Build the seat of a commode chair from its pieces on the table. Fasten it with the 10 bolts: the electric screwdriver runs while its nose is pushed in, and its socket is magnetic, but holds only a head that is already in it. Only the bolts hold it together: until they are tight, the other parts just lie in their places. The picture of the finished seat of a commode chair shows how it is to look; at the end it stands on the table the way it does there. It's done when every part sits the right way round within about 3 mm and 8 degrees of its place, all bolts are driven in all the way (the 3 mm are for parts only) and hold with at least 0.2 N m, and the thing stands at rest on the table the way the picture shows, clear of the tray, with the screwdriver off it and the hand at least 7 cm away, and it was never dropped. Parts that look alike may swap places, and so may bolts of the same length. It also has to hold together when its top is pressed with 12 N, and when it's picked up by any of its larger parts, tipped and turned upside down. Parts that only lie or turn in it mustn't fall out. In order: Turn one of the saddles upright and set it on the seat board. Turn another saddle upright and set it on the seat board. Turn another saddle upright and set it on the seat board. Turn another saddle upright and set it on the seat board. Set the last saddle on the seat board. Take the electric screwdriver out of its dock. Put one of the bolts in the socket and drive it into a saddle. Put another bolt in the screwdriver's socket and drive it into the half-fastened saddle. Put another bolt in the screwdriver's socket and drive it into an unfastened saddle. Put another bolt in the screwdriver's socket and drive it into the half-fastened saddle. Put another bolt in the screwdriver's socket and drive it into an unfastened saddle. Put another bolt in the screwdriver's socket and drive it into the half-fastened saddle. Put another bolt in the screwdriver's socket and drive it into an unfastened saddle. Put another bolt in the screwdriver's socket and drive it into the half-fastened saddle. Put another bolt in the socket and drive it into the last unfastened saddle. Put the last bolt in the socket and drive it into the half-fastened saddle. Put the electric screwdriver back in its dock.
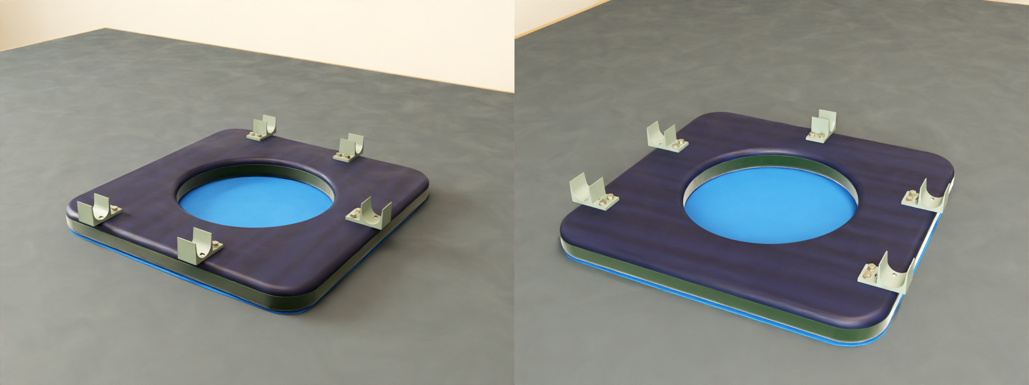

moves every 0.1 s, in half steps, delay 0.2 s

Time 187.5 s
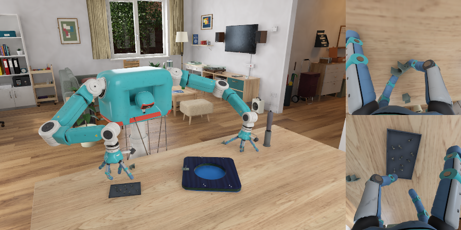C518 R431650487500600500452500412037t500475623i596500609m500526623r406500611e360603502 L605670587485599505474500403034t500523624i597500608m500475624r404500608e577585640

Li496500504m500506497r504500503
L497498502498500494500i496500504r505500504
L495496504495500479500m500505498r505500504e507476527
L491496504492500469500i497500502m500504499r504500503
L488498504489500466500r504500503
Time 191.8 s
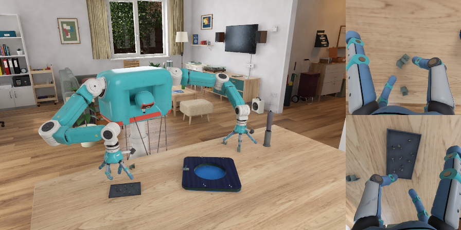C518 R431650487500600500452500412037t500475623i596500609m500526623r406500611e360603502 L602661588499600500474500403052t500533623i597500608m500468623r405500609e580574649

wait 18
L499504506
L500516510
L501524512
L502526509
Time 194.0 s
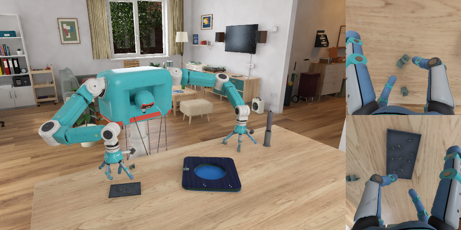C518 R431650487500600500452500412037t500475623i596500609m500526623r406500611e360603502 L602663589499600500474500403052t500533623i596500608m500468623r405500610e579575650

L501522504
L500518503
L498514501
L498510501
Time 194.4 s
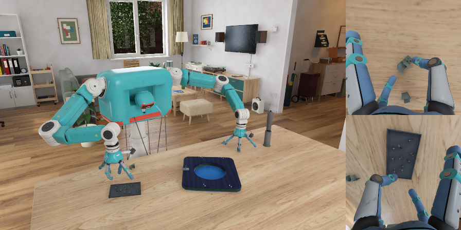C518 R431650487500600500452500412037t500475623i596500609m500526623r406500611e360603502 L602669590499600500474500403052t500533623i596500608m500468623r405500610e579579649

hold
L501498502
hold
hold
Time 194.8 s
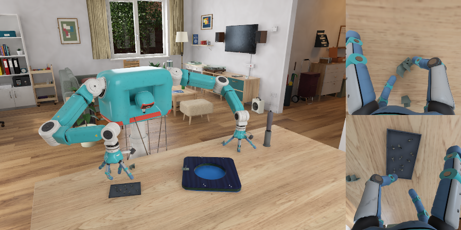C518 R431650487500600500452500412037t500475623i596500609m500526623r406500611e360603502 L602670590499600500474500403052t500533623i596500608m500468623r405500610e579580648

L498496501
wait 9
Lt500498500m500503500
Lt500495500m500505500
Lm500505500
Lt500495500m500505500
Lt500495500m500505500
Lt500495500m500505500
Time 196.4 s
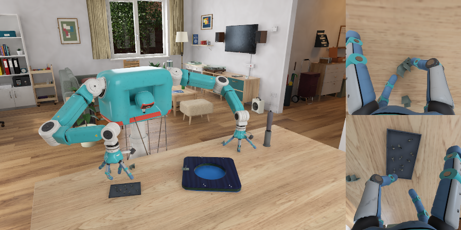C518 R431650487500600500452500412037t500475623i596500609m500526623r406500611e360603502 L602670590499600500474500403043t500528623i596500608m500472623r405500610e579580648

Lt500495500m500505500
Lt500495500m500505500
Lt500495500m500505500
Lt500495500m500505500
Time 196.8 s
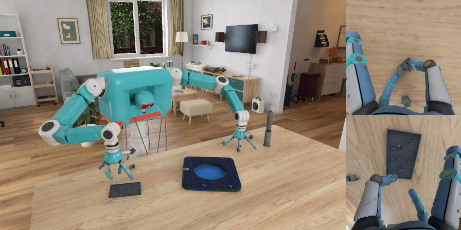C518 R431650487500600500452500412037t500475623i596500609m500526623r406500611e360603502 L602670590499600500474500403030t500522623i596500608m500478623r405500610e579580648

Lt500495500m500505500
Lt500495500m500505500
Lt500495500m500506500
Lt500498499m500504498
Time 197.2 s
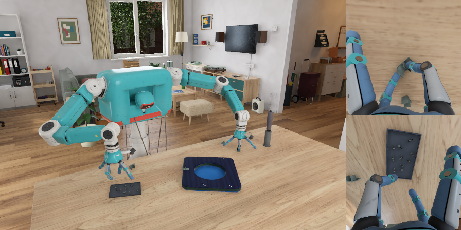C518 R431650487500600500452500412037t500475623i596500609m500526623r406500611e360603502 L602670590499600500474500403020t500516623i596500608m500483624r405500610e579580648

Lt500495497i497500503m500509495r501500501
Lt500494496i495500504m500511494r504500504
Li495500504m500510495r507500505
Lt500492497i495500504m500510496r506500505
Li495500504r505500504
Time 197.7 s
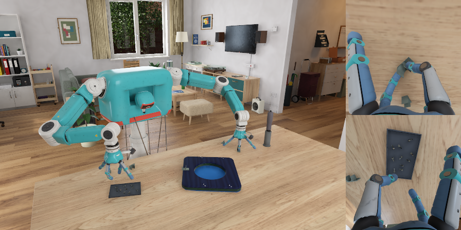C518 R431650487500600500452500412037t500475623i596500609m500526623r406500611e360603502 L602670590499600500474500403018t500516623i593500611m500485623r407500611e579580648

Li495500504r506500504
Li494500504m500511495r504500503
Li494500504
Li495500503r503500502
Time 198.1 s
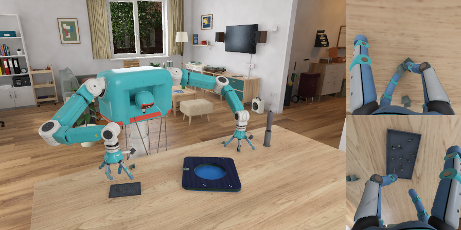C518 R431650487500600500452500412037t500475623i596500609m500526623r406500611e360603502 L602670590499600500474500403018t500515623i587500616m500484623r415500617e579580648

Li495500503r501500500
hold
Li497500502r501500500
Lr504500502
Lr505500503
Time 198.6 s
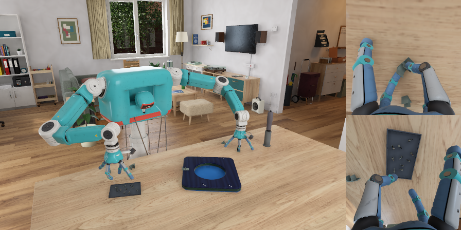C518 R431650487500600500452500412037t500475623i596500609m500526623r406500611e360603502 L602670590499600500474500403018t500515623i581500620m500484623r417500618e579580648

Li500500499r505500503
Li501500499r504500502
Li500500499r502500501
Li497500501
L498492501r501500500
L498474501i496500502
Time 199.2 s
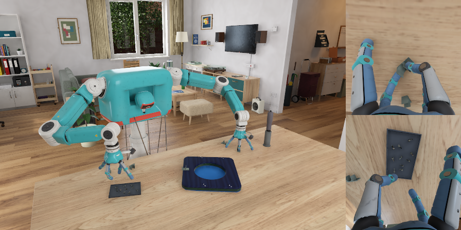C518 R431650487500600500452500412037t500475623i596500609m500526623r406500611e360603502 L602670590499600500474500403018t500515623i580500620m500484623r423500621e579580648

L498450501
L491434494500498500500r501500500
L478426484
L461440467500494500500
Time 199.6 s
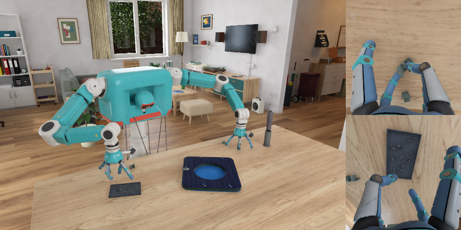C518 R431650487500600500452500412037t500475623i596500609m500526623r406500611e360603502 L602664590500600500475500403018t500515623i575500622m500484623r424500622e580575651

L442462456500492500500
L434478447500492500500
L431486444500490500500
L432494446501490502500e499506451
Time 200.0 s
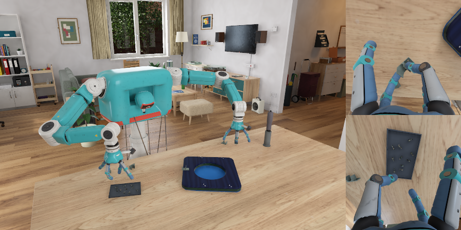C518 R431650487500600500452500412037t500475623i596500609m500526623r406500611e360603502 L592653582500600500479500402018t500515623i575500622m500484623r425500622e580571647

L430500445501490502500
L430504445500490500500
L435506449500492500500
L449512461500494500500
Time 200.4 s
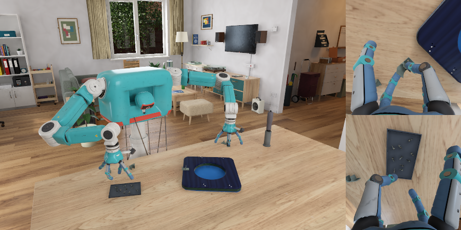C518 R431650487500600500452500412037t500475623i596500609m500526623r406500611e360604502 L578653571499600501486501401018t500515623i575500622m500484623r425500622e580573639

L463520473497494500500
L479522485
L492522496
L498516501500500500500
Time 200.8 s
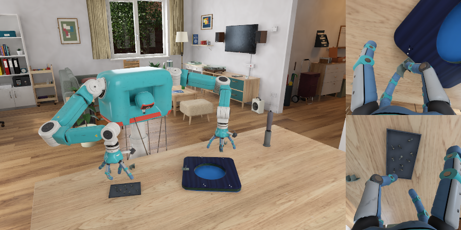C518 R431650487500600500452500412037t500475623i596500609m500526623r406500611e360604502 L567656562500600501491500400018t500515623i575500622m500484623r425500622e577577629

L498510501
L500504500
hold
hold
